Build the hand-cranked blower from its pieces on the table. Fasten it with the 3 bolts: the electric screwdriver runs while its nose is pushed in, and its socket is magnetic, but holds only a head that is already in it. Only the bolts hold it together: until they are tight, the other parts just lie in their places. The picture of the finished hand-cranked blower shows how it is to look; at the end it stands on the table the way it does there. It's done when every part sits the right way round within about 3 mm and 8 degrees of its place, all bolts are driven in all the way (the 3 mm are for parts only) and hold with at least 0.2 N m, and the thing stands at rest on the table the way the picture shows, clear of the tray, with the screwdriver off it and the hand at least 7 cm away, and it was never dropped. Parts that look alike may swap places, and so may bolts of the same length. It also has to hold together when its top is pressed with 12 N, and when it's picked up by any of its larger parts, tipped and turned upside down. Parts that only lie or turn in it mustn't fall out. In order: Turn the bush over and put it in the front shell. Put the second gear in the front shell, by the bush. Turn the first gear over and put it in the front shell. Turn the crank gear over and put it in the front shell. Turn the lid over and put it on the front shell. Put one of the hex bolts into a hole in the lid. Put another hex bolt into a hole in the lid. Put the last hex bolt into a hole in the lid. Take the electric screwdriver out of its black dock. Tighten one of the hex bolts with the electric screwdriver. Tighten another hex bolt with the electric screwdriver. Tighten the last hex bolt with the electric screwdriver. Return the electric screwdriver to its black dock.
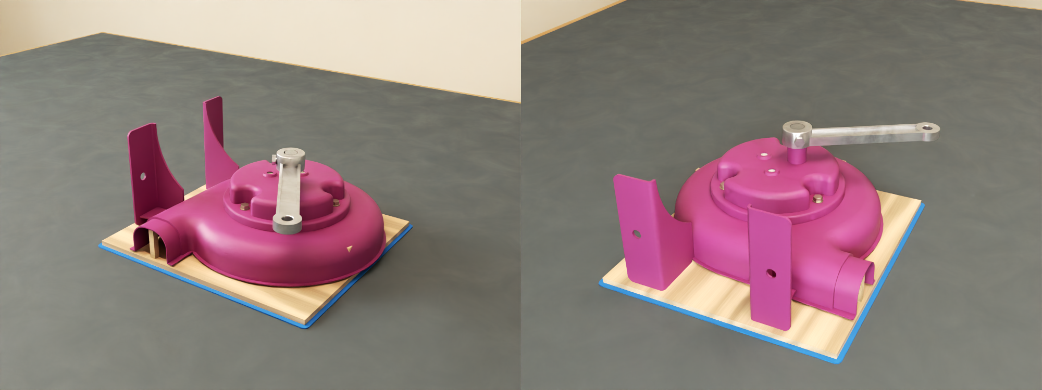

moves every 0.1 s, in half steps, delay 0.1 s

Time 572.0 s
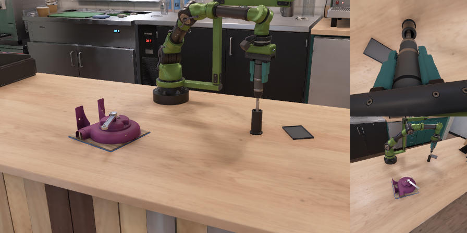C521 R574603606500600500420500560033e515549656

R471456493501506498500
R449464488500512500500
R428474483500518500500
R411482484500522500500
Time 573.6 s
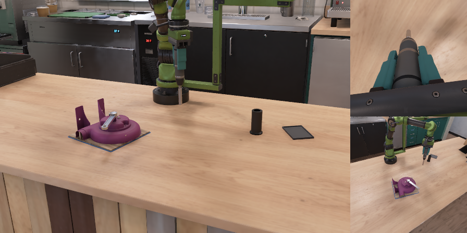C521 R501589599501600499471501596033e483532675

R394502511502528501500
R393504514500528500500
R389504519499528502500
R388504523499528502500
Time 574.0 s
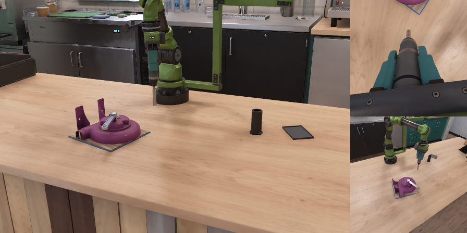C521 R478590602501600500492500600033e478531680

R394508523500526500500
R407514523500524500500
R426520521502520501500
R449524515500514500500
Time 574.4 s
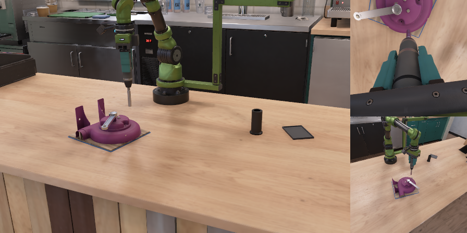C521 R455592607501600499511501599033e473531682

R472524508500508500500
R489518503
R497512501
hold
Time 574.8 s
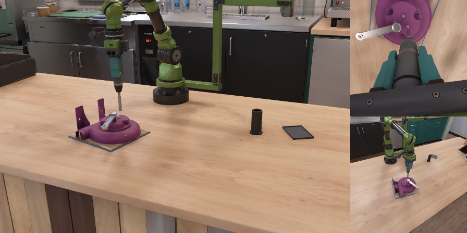C521 R448597609501600500518500598033e471531683

R500500500
hold
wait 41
R500500500
R498504499
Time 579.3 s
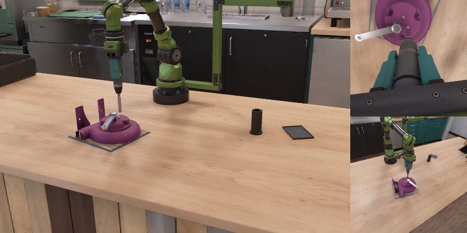C521 R448598609500600500518500598033e470531683

R496508501
R494510500
R494510500
R494510500
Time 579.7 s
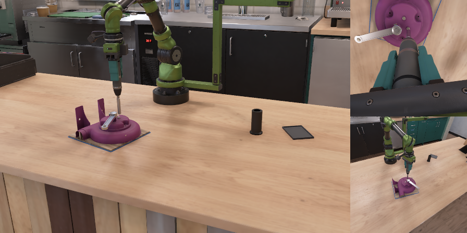C521 R447600609501600500518500598033e470531682

R494508500
R496504501
hold
hold
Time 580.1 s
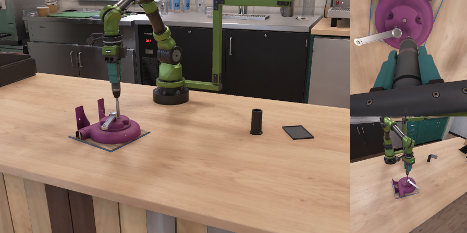C521 R446602609501600500518500598033e469532682

R500498500
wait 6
R500502500
R500508500
R500512500
R500512500
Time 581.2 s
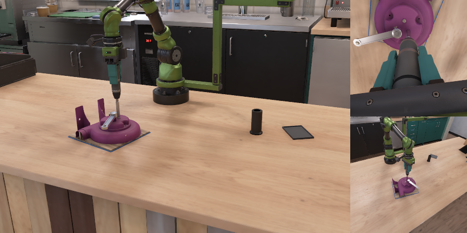C521 R446604609501600500518500598033e469532682

R500510500
R500510500
hold
R500508500
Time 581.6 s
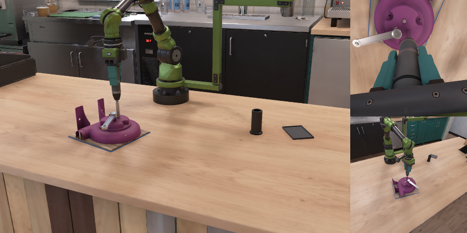C521 R446605609501600500518500598033e469532682

R499510502
hold
hold
R500510500
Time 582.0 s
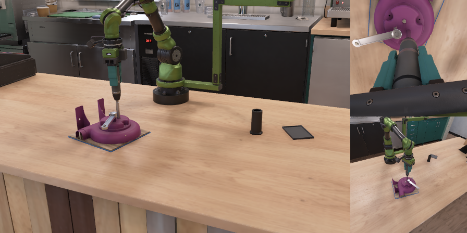C521 R446605609501600499518500598033e469532682

hold
hold
hold
R499510502
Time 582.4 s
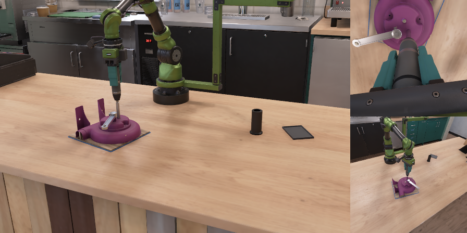C521 R446605609501600500518500598033e469532682

hold
hold
hold
hold
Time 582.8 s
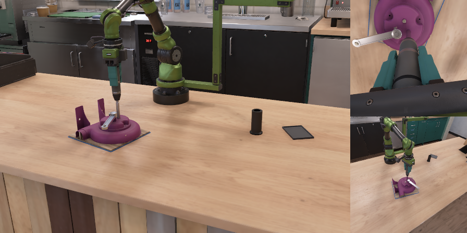C521 R446605609501600499518500598033e469532682

Re508500494
hold
R502504501
R501496503
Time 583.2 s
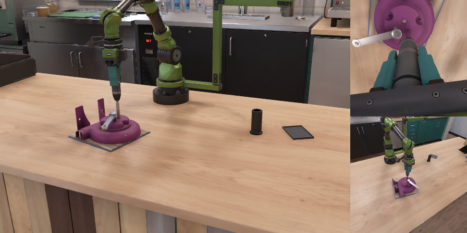C521 R446605609501600500518500598033e470532681

R501486503
R501478503
R497470501
R497470503
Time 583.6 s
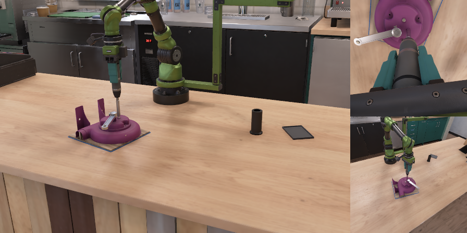C521 R446601609501600499518500598033e471531682

R499478504
R498488512
R492494527499502502500
R488498538501502503500
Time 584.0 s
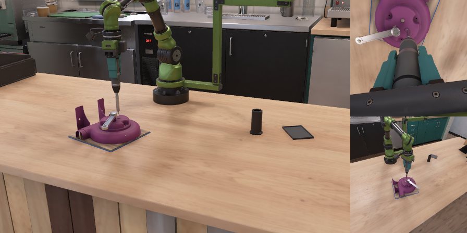C521 R446598611500600500518500598033e471531683

R487504540
R492512533
R494520519
R498520508
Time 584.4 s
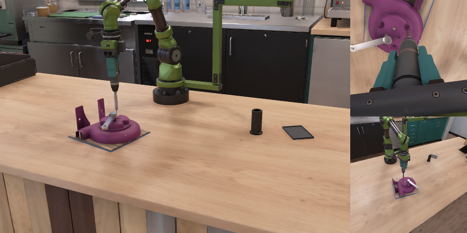C521 R443600619499600500519500598033e474528688

R499516502
R501508498
hold
R500500500
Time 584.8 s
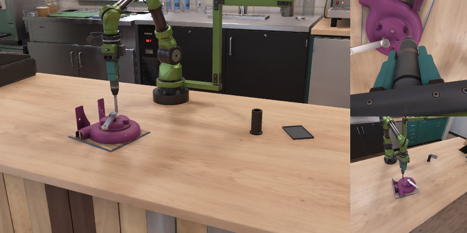C521 R443603619499600500519500598033e473528688

hold
hold
hold
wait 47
R499504497
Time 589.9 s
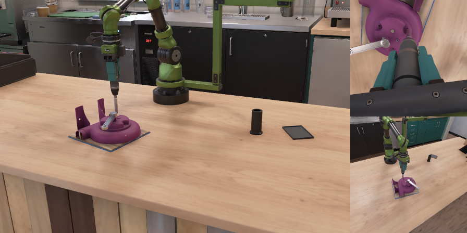C521 R443603619499600500519500598033e473528688

R497508497
R495510496
R497508497
R498504499
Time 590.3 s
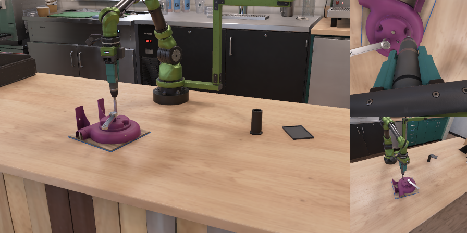C521 R442605618499600500519500598033e473529688

hold
hold
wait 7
R500502500
R500508500
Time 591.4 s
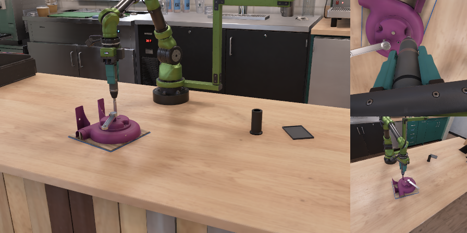C521 R442606618499600500519500598033e472529687

R500512500
R500510500
R500508500
R500508500
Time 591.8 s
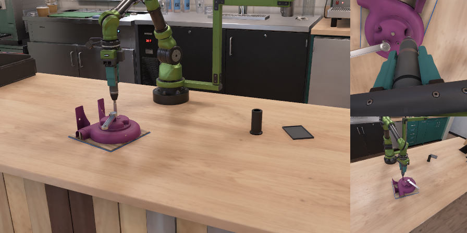C521 R442608618499600500519500598033e472529687

R500510500
hold
R500508500
hold
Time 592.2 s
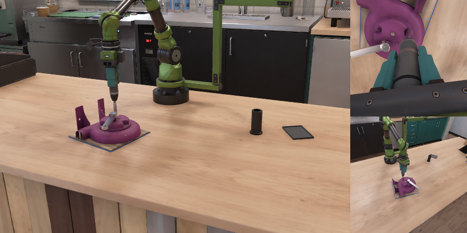C521 R442608618499600500519500598033e472529687

R500510500
hold
hold
hold
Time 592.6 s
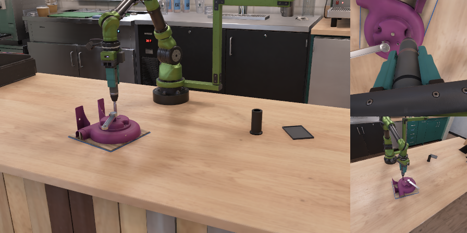C521 R442609618499600501519500598033e472529686

hold
hold
hold
hold
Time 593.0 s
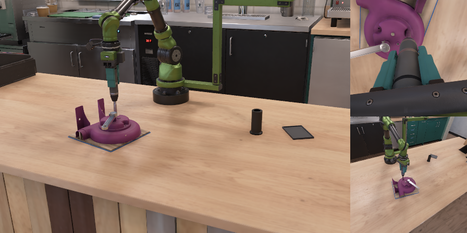C521 R442609618499600501519500598033e472529686

hold
hold
hold
hold
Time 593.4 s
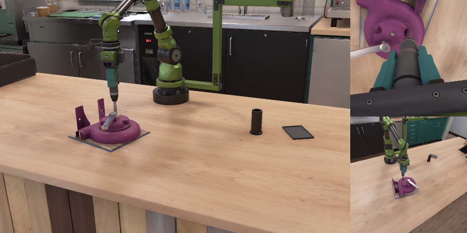C521 R442609618499600501519500598033e472529686

hold
hold
hold
hold
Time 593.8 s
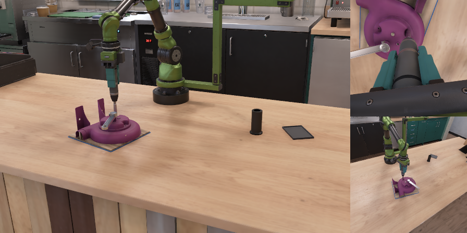C521 R442609618499600501519500598033e472529686

hold
hold
hold
hold
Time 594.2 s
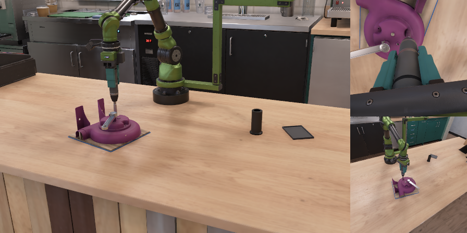C521 R442609618499600501519500598033e472529686

hold
hold
hold
hold
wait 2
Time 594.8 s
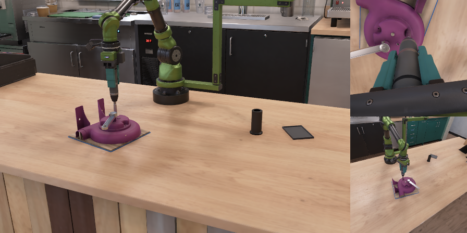C521 R442609618499600501519500598033e472529686

hold
hold
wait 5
R499508502
hold
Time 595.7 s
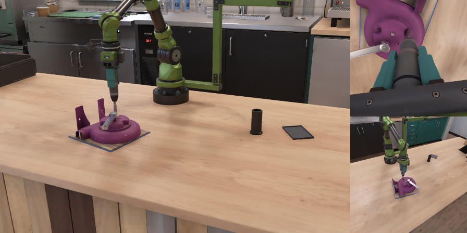C521 R442609618499600501519500598033e472529686

R500508500
R500510500
hold
hold
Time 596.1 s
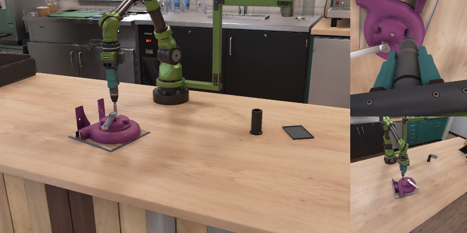C521 R442610618499600501519500598033e471529686

hold
R500510500
hold
hold
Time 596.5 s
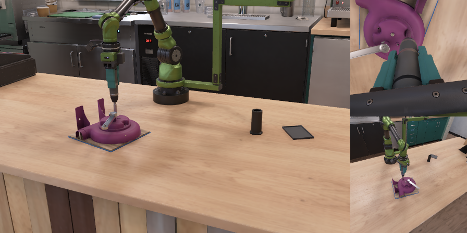C521 R442610618500600500519500598033e471530686

hold
R499510502
hold
hold
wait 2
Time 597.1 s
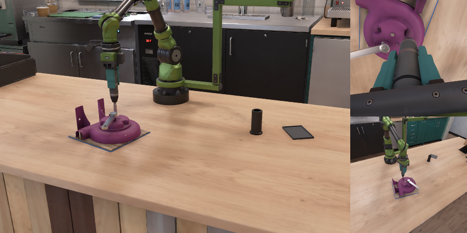C521 R442610618500600500519500598033e471529686

hold
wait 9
Re509500492
hold
hold
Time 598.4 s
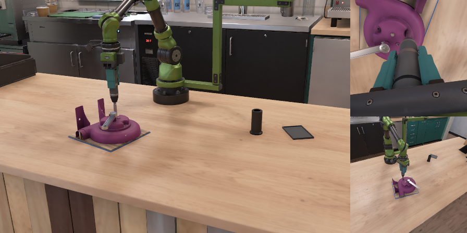C521 R442610618500600500519500598033e472529686

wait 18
R500508500
R499504497
R499494497
R498482499
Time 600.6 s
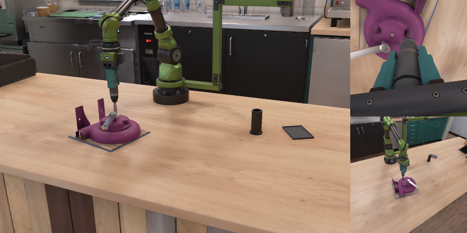C521 R442610618500600501519499598033e473529686

R498470499
R499456497
R500458494
R498466487
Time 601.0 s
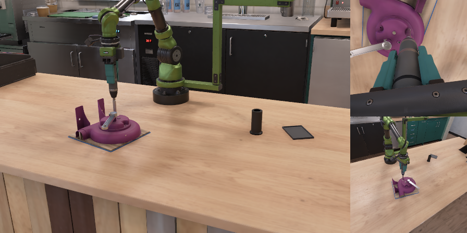C521 R442604618499600500519500598033e474529687

R493478481
R491486476
R490492472
R491490470498500499500
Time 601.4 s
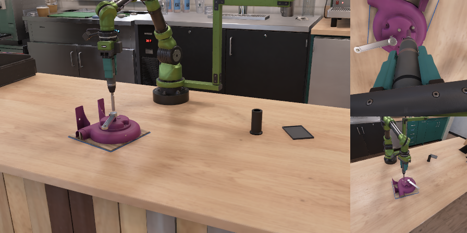C521 R441599614499600500519500598033e472530684

R493492475
R495494484
R497496491
hold
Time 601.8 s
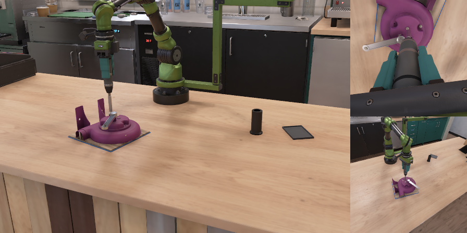C521 R439598609500600500519500598033e470532680

hold
hold
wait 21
R500502500
R500508500
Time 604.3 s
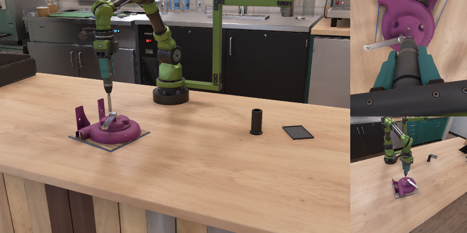C521 R439597608500600500519500598033e470533680

R499514502
R497514501
R497512501
R498512499
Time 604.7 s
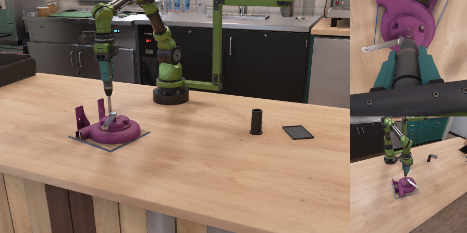C521 R439601609500600500519500598033e469533680

R500508500
hold
hold
hold
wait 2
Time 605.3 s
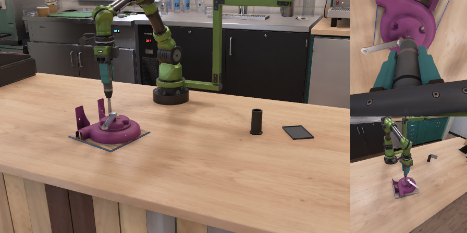C521 R439602609500600500519500598033e469533679

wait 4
R500502500
R500506500
R500508500
R500506500
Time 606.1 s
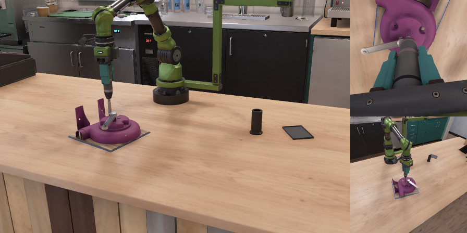C521 R439603609500600500519500598033e469533679

R500506500
R499508502
R499508502
R500508500
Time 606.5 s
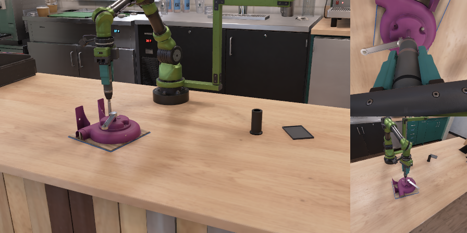C521 R439604609500600499519501598033e469533679

R500508500
R500508500
R500508500
R500508500
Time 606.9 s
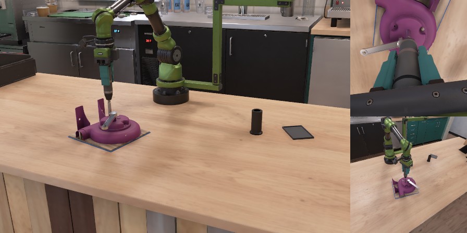C521 R439604609500600500519500598033e469533679

hold
hold
R500508500
hold
